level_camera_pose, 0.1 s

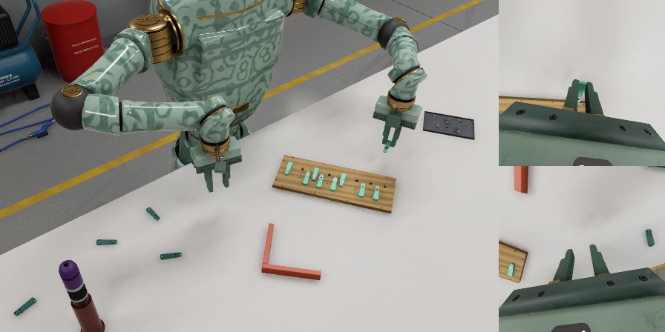R -73 866 864, 1 100 0, -92 1 -40, 30. L 388 874 1043, -1 100 0, 90 1 -45, 13. Base. Camera 1704, 0 68 73, 100 -1 0
R482717466501600500408501460030 L597719511499600500590501455013 B500500500

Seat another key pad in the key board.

R469716463500600500413500451030 L594718498499600500592501462009
